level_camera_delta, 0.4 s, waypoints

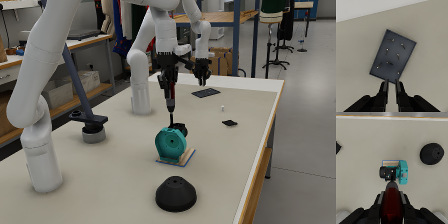R -14 341 987, 0 100 -1, -40 0 -91, 30. L 171 518 1633, 0 100 0, 80 0 -61, 14. Camera 605, -2 39 92, 100 6 0

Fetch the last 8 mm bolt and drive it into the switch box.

R500505500501500500470 L500500500500500500500
